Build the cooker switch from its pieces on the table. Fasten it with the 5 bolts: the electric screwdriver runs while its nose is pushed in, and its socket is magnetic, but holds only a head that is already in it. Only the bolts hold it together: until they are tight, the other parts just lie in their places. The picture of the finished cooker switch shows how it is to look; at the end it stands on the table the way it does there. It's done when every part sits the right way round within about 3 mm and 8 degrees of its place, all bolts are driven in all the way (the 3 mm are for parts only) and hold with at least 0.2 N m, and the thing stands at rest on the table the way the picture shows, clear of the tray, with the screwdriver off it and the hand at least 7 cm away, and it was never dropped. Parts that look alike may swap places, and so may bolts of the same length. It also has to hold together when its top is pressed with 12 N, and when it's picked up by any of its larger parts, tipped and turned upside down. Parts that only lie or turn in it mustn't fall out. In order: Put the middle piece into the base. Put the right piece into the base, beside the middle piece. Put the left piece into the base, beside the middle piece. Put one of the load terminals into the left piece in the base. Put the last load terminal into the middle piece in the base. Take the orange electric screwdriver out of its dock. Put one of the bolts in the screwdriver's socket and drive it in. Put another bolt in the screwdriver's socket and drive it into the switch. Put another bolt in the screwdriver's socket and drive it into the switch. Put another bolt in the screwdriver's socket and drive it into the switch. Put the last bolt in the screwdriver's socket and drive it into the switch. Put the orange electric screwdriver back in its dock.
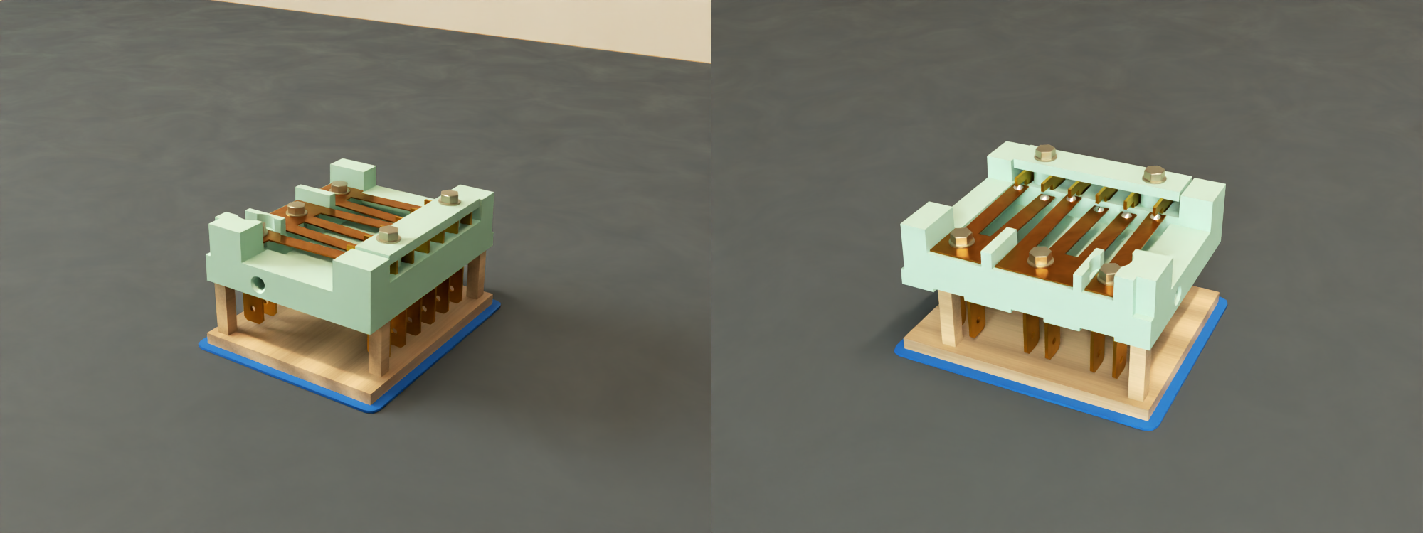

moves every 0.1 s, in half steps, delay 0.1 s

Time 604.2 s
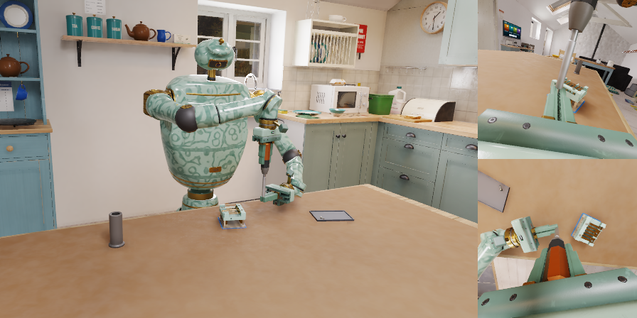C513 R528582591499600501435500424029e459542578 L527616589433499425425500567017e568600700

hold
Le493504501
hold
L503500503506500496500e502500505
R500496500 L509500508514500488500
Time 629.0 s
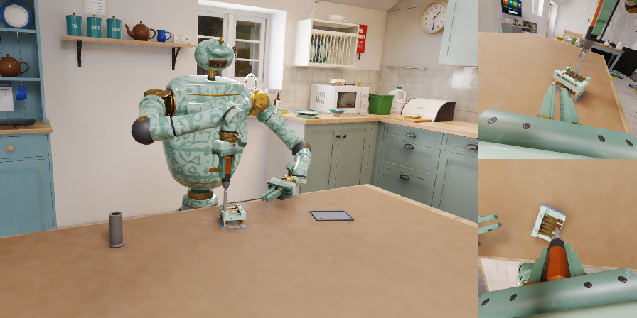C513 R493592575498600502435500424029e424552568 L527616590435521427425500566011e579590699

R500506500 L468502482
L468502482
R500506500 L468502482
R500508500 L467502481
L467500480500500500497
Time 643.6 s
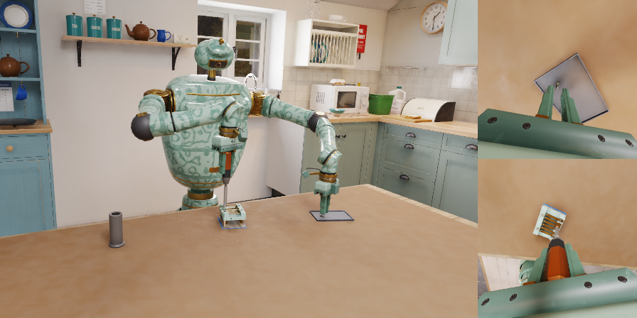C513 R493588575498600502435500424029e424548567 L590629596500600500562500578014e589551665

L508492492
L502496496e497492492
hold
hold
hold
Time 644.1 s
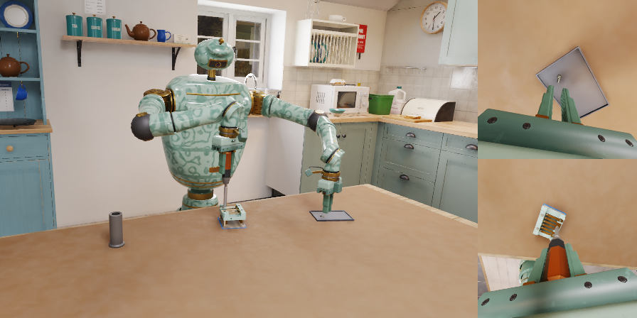C513 R493588575498600502435500424029e424548567 L591628595500600500562500578014e588549663

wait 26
L499500502
L494506504500502500500
L491514505500502500496
L491522505500504500500
L491524505
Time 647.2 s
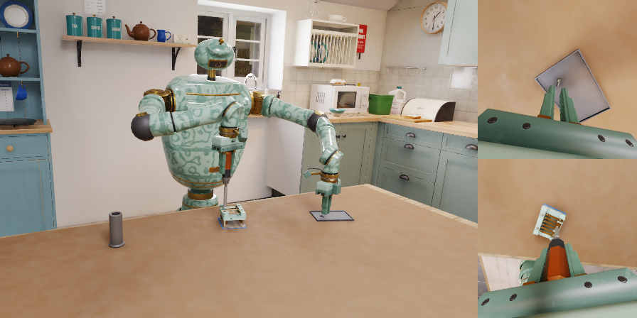C513 R493588575498600502435500424029e424548567 L589631596500600500564500577010e588551663

L494520504
L498512504
L499506502
L499502502500500500503
hold
L499502502500500500497
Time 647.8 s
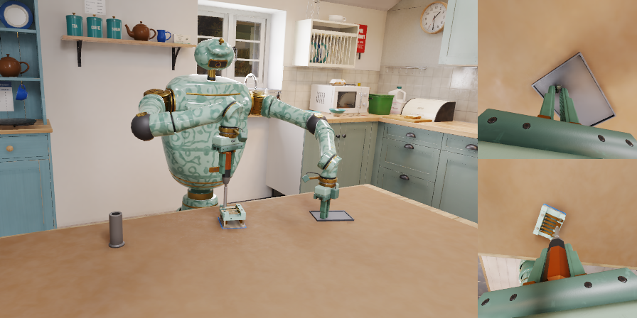C513 R493588575498600502435500424029e424548567 L589634596500600500564500577010e587553663

hold
hold
hold
L499502502500500500497
hold
hold
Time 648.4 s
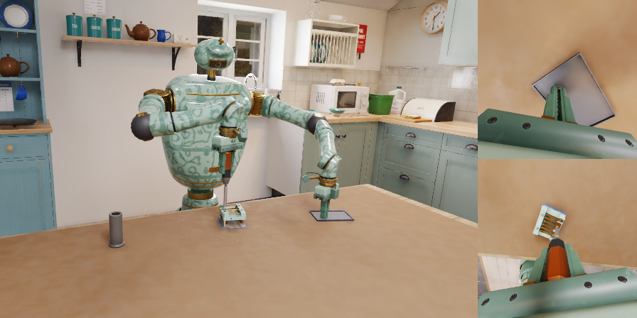C513 R493588575498600502435500424029e424548567 L589634596500600500564500577003e587553664

hold
hold
L500502500500500500505
hold
hold
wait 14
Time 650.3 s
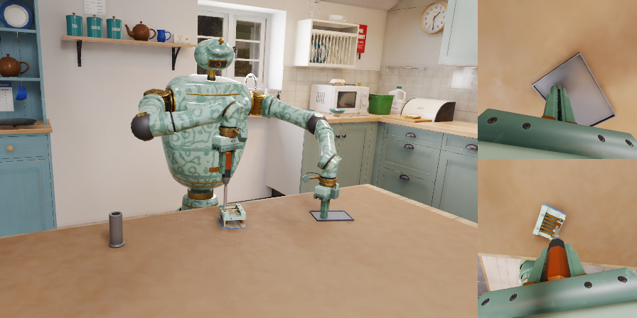C513 R493588575498600502435500424029e424548567 L589634596500600500564500577003e587553663

R500492500 L500496500
R504480500 L497484501
R515468506 L492464499497496501500
R538462518e540476502 L484444497493490506500
R559464530 L470440498487478514500
R576468535 L453452497480464526500
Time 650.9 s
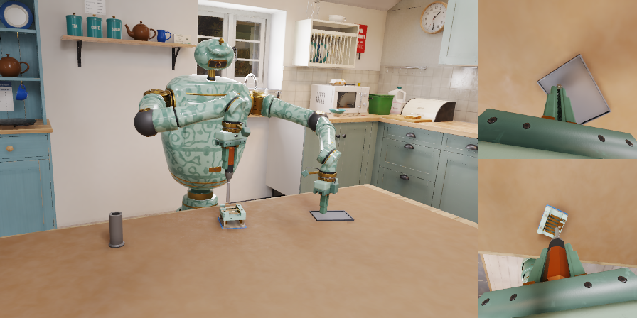C513 R498582577498600502435500424029e432543568 L586626596498600496560505580003e591548667

R583472535 L439466496473452537500
R585478534e584486527 L430480496472446545500
R582482533 L426490494474444550500
R577486529 L423496493476446555500
R563490520 L423494493479450559500
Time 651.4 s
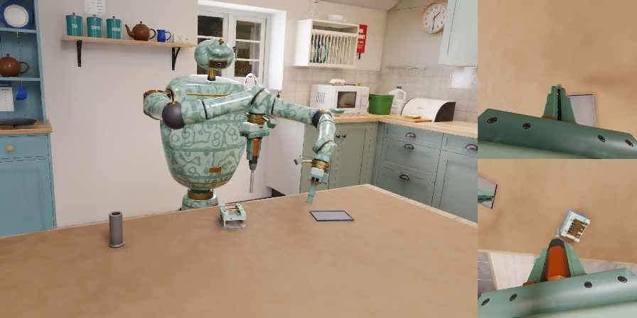C513 R522576587497600502435500424029e455537575 L566620594467587464503540592003e596552682

R539498515 L421492497484452563500e503532545
R519502511 L421490497487456566500
R507502505 L423488497489460567500
L425488498492464570500
L426488499493470573500
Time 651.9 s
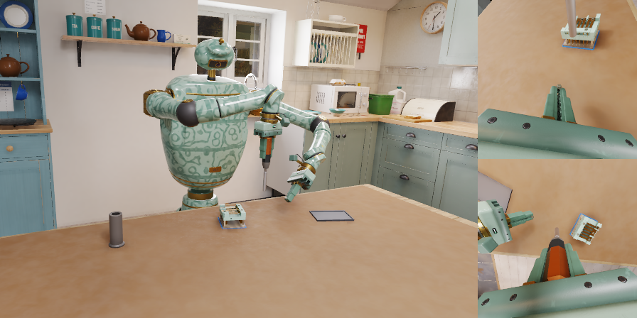C513 R528576589498600502435500424029e460537579 L547617593445558440450535579003e595563693

L428492495496474570500
L429496489497480564500
L440500483497488549500
L458504482499492528500e457562499
L474504485500496511500
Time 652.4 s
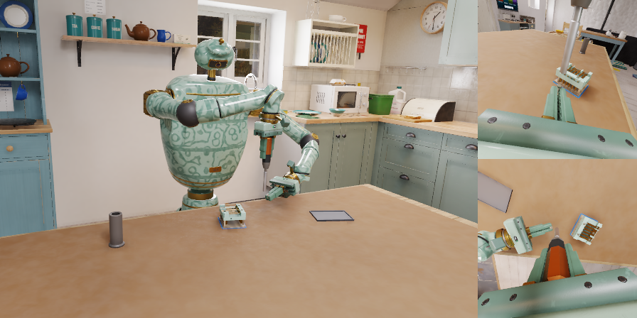C513 R528576589498600502435500424029e460537578 L530616590435523428426502567003e584584696

L488502493
hold
hold
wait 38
R498500499
R498504499
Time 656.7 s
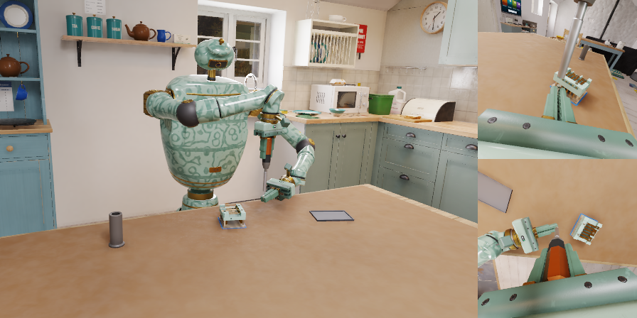C513 R528576589498600502435500424029e460537578 L528616588435521427425500566003e583586696

R497510501
R497512503
R497510503
R497504501
R499500502
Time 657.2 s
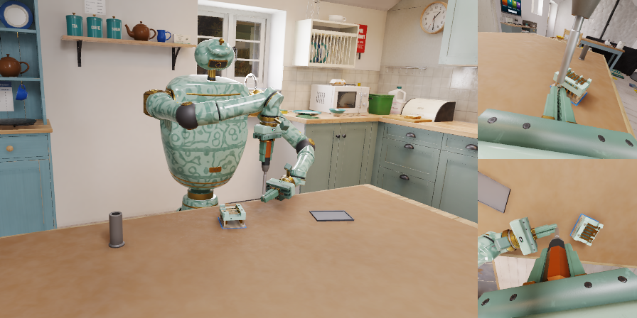C513 R528579589498600502435500424029e459539578 L527616588435521427425500566003e583586696

hold
hold
R500498500
hold
hold
hold
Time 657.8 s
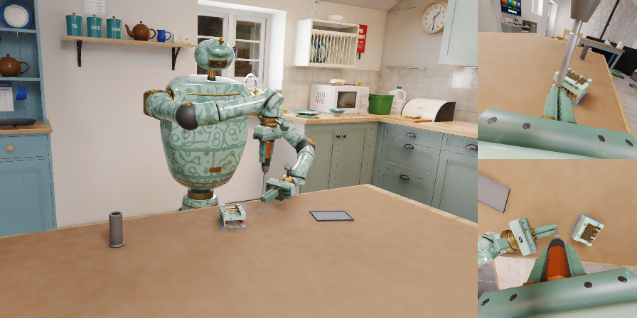C513 R528580589498600502435500424029e459540578 L528616588435521427425500566003e583586696

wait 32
Re500510500
R499498502501502498500
R499502502
R497504501500500500500
R497506501
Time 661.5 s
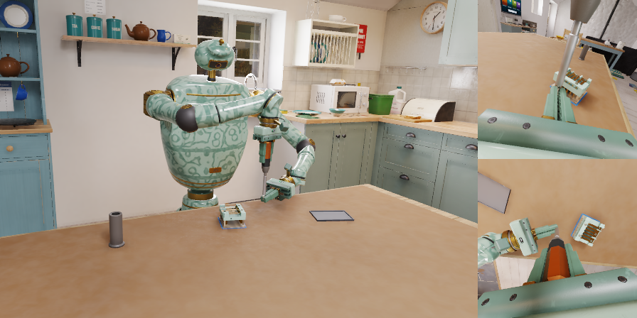C513 R528581589498600502434501425029e459542578 L527616588435521427425500566003e583586696

R500508500
R500508500
R500508500 L498494499
R499508502
R499508502
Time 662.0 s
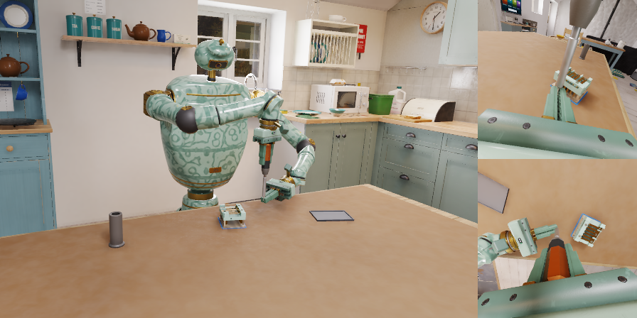C513 R528582589498600502434500425029e459543578 L528617588435522427425500566003e583586695

L498494499493500506500
R499506502 L494494498486500512500
L494494499482500516500e445556518
L494494498482500516500e436558516
L496494498485500515500
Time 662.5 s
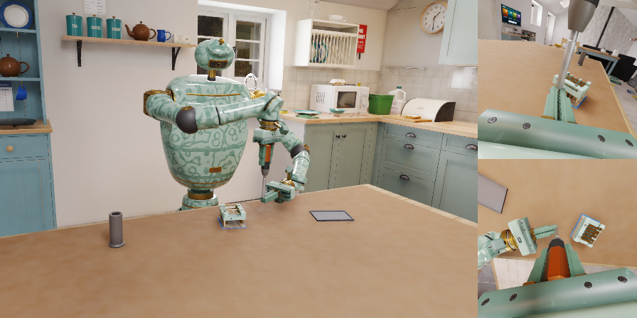C513 R528583589497600502434500425029e459543578 L527616588433508426426500567003e573595698

L497496501486500512500e456534505
R499500502
R499494502 L497496501497498503500
R499494502
hold
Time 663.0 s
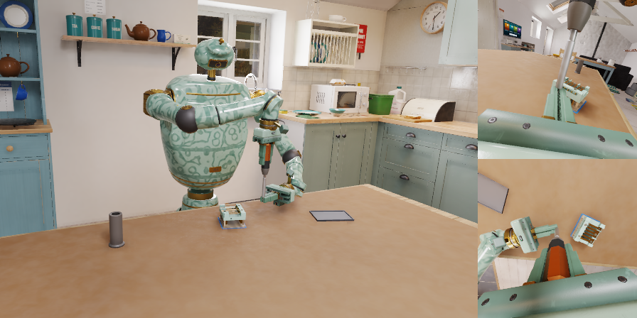C513 R528582589498600502434500425029e459542578 L527616588434500425425500566003e568600699

hold
hold
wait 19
L498498499500500500514
L498498499500500500508
hold
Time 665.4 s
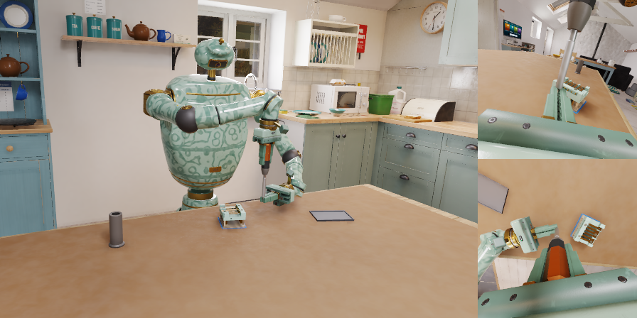C513 R528582589498600502434500425029e459542578 L527616588434500425425500566017e568600699

L499500502
hold
hold
R499496502
L500498504503500497500e500502504
R500492500 L505498509508502492500
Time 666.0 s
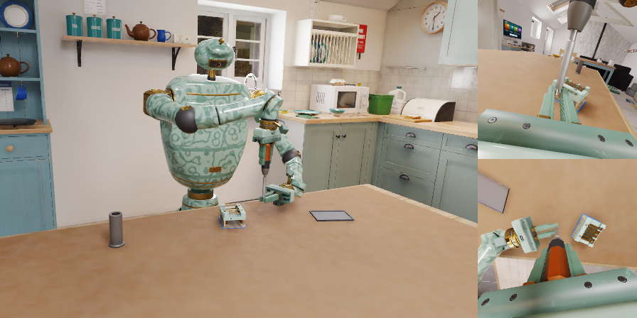C513 R528582589498600502434501425029e459542578 L527616588434501425425500566011e568600700

R498484499 L511498515517502486500e541470511
R487480494 L512498518520500483500
R471484486 L510500517517500486500
R454492471 L506500511511500489500
R437500460 L502500505
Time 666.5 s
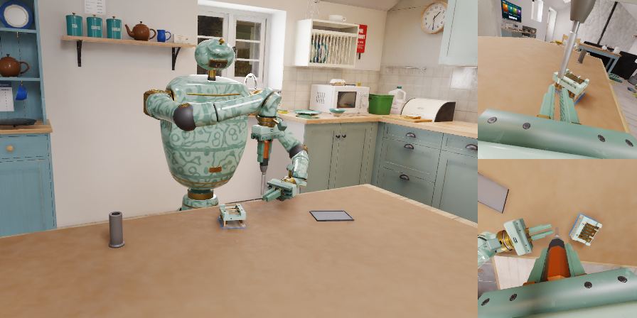C513 R524579587499600502434501425029e453540575 L530616591435519427425499567011e578591702

R426506455e428514469
R424508454
R426508455
R425508457
R432512460e434518487
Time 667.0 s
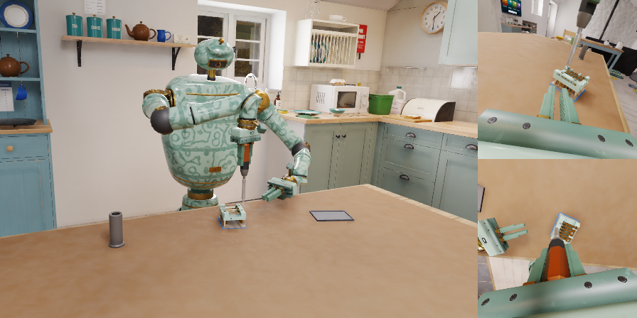C513 R502582573499600502434501425029e433543568 L530616592435521427425500567011e578591702

R445516466
R462520477
R482518492
R493514501
R499506502
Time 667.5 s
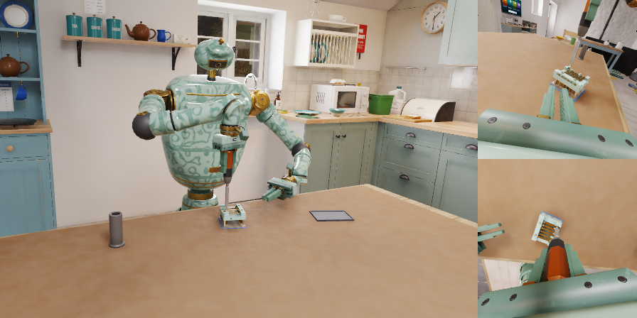C513 R494586568498600502434501425029e425548567 L530616592435521427425500567011e579591702

hold
hold
hold
hold
hold
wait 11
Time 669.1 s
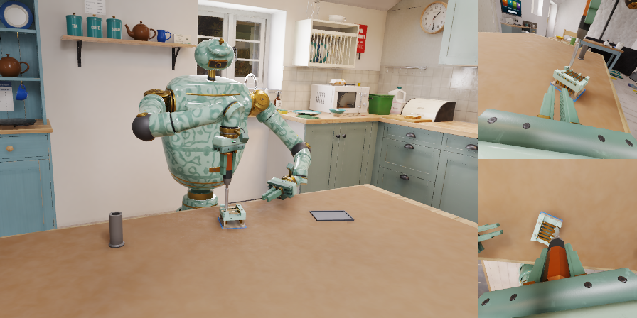C513 R494587568498600502434501425029e425549567 L530616592435521427425500567011e579591702

hold
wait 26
R499500502
R498502504
R498504504
R499506502
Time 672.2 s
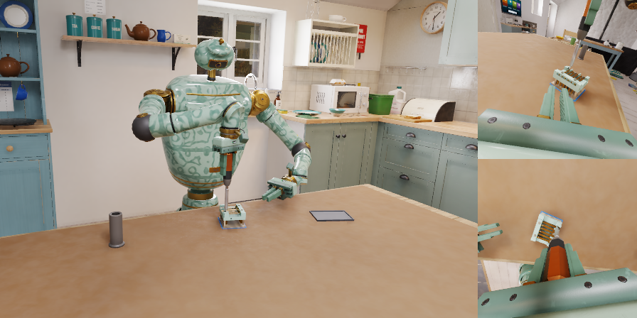C513 R494588569498600502434501425029e425549567 L530616592435521427425500567011e579591702

hold
R502500501
hold
R501498503
hold
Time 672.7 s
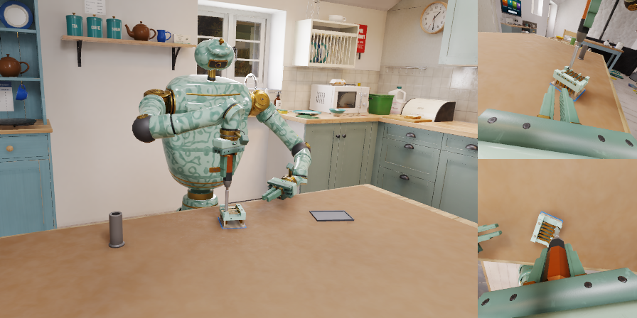C513 R494589569498600502434501425029e425550567 L530616592435521427425500567011e579591702

R498496504
R497496501
R496498498
hold
R500498500
R502498501
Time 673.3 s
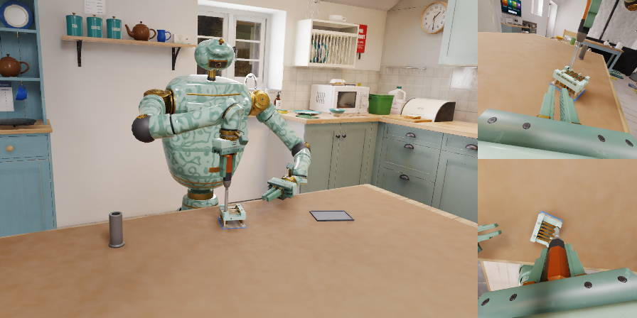C513 R494589569498600502434501425029e425550567 L530616592435521427425500567011e579591702

R503498503
R500498504
R497498503
hold
hold
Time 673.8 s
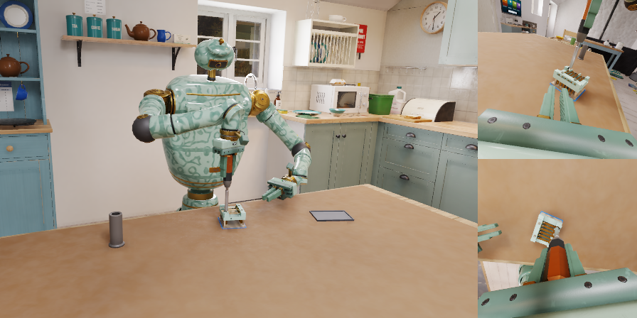C513 R494589569498600502434501425029e424550567 L530616592435521427425500567011e579591702

R500498500
hold
hold
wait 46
R500500500
R500504500
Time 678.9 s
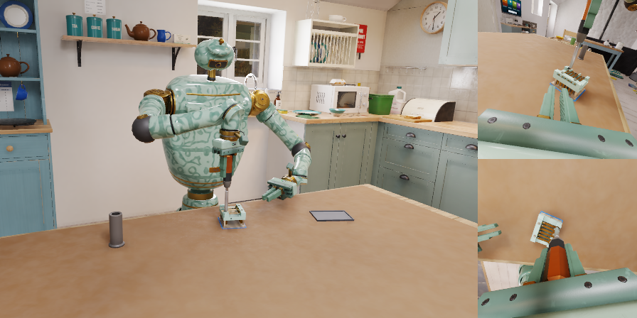C513 R494590569498600502434501425029e425550567 L530616592435521427425500567011e579591702

R500504500
hold
R502498501
R502498501
hold
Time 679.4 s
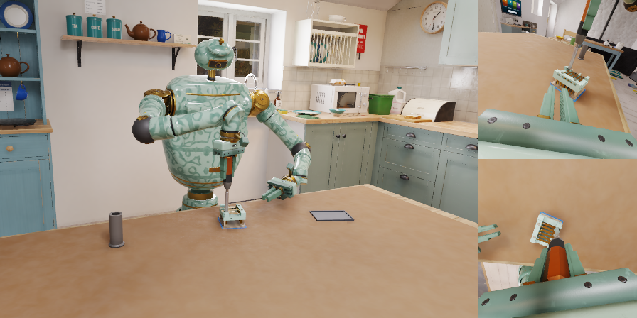C513 R494591568498600502434500425029e425551567 L530616592435521427425500567011e579591702

R497498501
R497498503
R496498500
hold
R501498498
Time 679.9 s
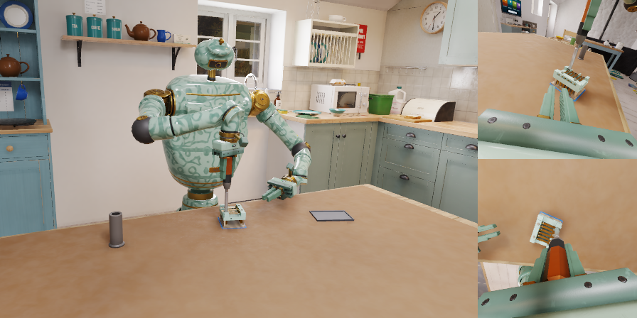C513 R494591568498600502434501425029e424551567 L530616592435521427425500567011e579591702

R502498501
R503498503
R502498505
hold
R498498504
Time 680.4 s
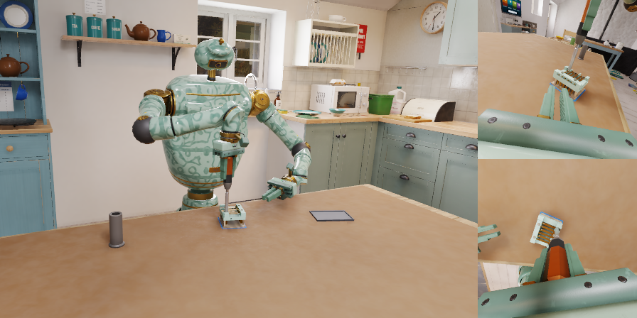C513 R494591569498600502434500425029e425551568 L530616592435521427425500567011e579591702

R497500503
hold
R500502500
R499504497
R499506497
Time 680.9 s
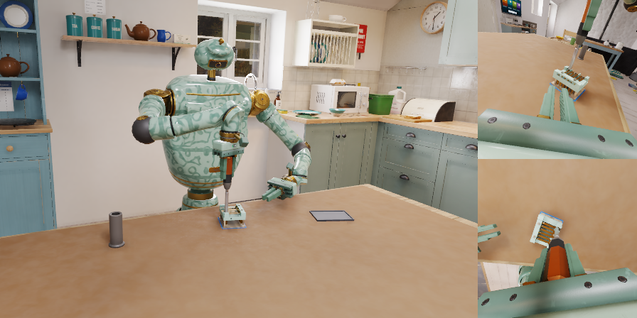C513 R494591569498600502434501425029e425551568 L530616592435521427425500567011e579591702

R499506497e501514503
hold
hold
R500504500
R501504503
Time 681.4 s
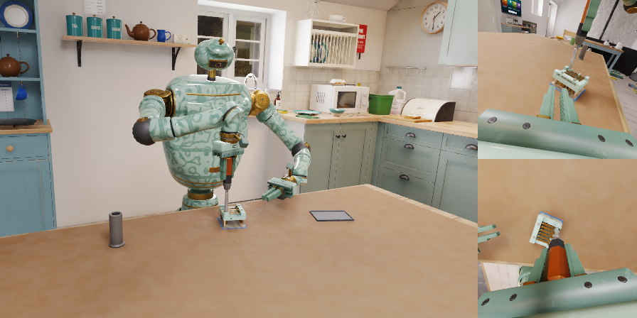C513 R494591568498600502434500425029e425553568 L530616592435521427425500567011e579591702

R500504504
R498504504
R495504502
R497504501
hold
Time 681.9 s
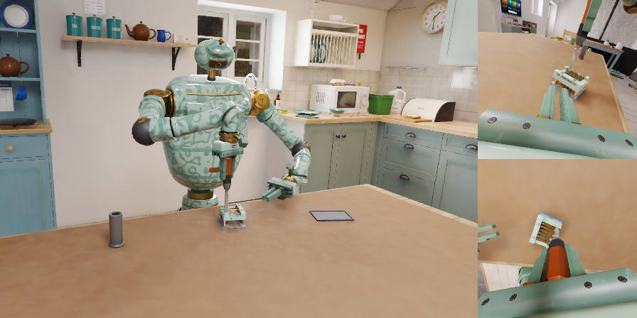C513 R494591569499600502434501425029e424553568 L530616592435521427425500567011e579591702

R500504500
hold
hold
hold
hold
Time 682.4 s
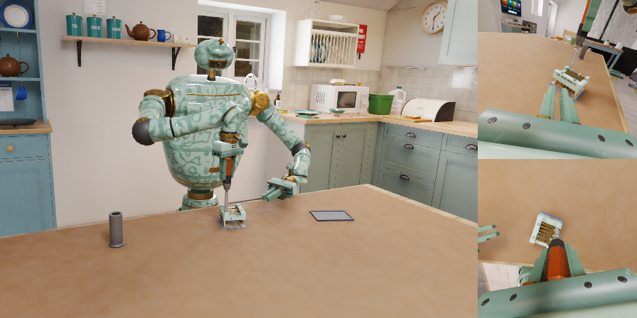C513 R494591569498600502434501425029e424553568 L530616592435521427425500567011e579591702

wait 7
R499506502 L493498497
R502506501 L484498491
R502508501 L476498485
R500508500 L470498483
R499508502 L467500480
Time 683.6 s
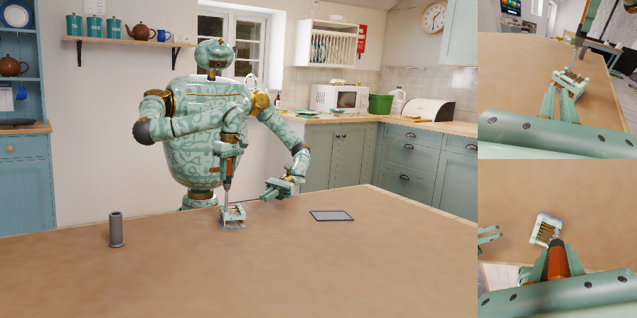C513 R494592569498600502434500425029e425553568 L526616590435521427425500567011e578591698

R499508502 L467502480
L467502480
R500508500 L467502481500500500497
R500508500 L468500482
R500508500 L468500484
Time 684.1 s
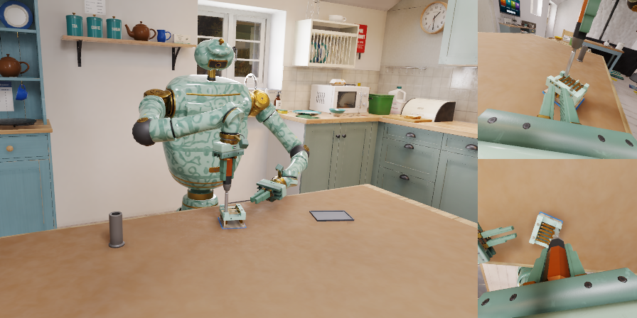C513 R494592569498600502434500425029e425553568 L517617584435520427425500567006e575593691

R500508500 L468500484501500498497
R500508500 L468498482
L470502483
R500508500 L474506485
L481508489
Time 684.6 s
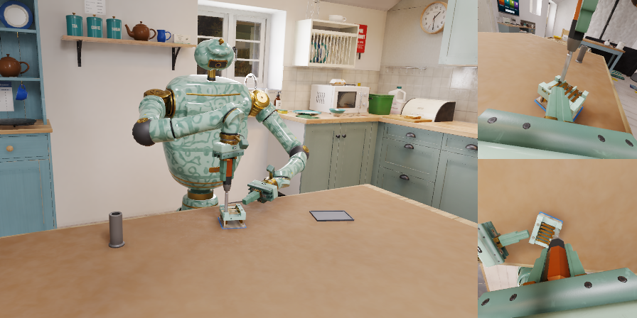C513 R494592568498600502434500425029e425553568 L508617580435521427425500567000e573592684

R500508500 L490512493
L494512498
L498508499
L500504500
L501506498
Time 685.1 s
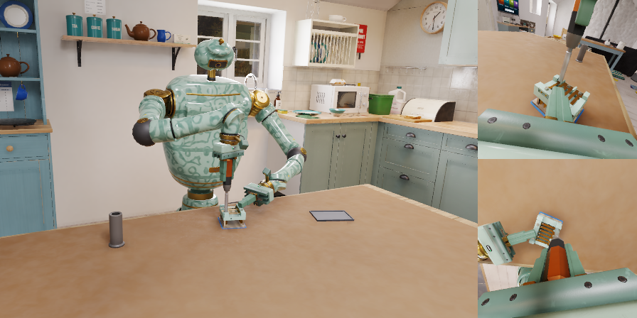C513 R494593568498600502434500425029e425553568 L506619578435521427425500567000e571594683

hold
hold
hold
hold
hold
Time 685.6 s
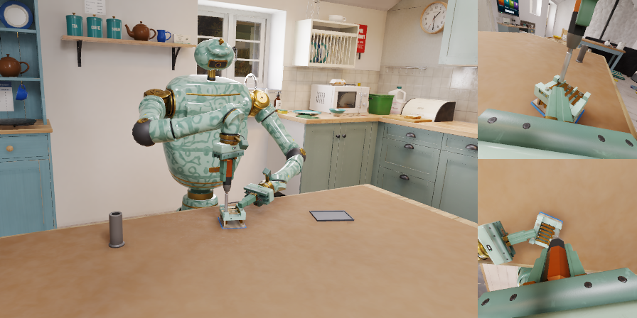C513 R494593568498600502434500425029e425554568 L506619578435520427425500567000e570595683

hold
hold
hold
hold
hold
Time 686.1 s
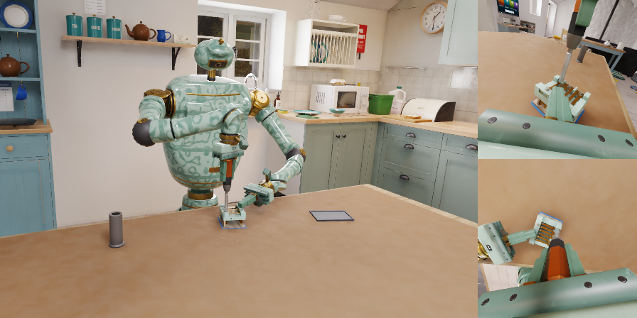C513 R494593568498600502434500425029e425554568 L506619578435520427425500567000e570595683

hold
hold
hold
hold
hold
